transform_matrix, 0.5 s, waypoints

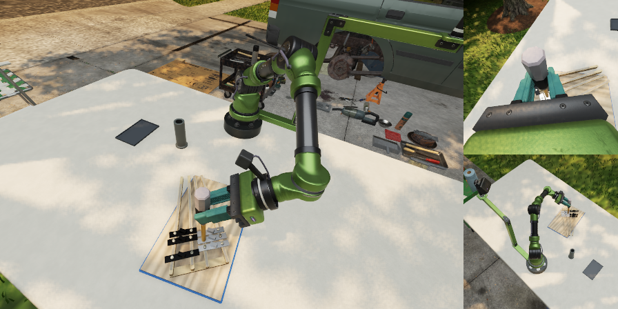R 528 141 172, 41 -76 -50, -88 -47 0, 29. Camera 721 275 562, -66 -29 -69, -47 88 8
matrix: 0.238 -0.880 0.410 0.528 -0.445 -0.474 -0.760 0.141 0.863 -0.001 -0.505 0.172; gripper: 0.029

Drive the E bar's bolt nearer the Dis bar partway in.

matrix: 0.235 -0.881 0.410 0.528 -0.447 -0.473 -0.760 0.141 0.863 -0.004 -0.505 0.169; gripper: 0.000
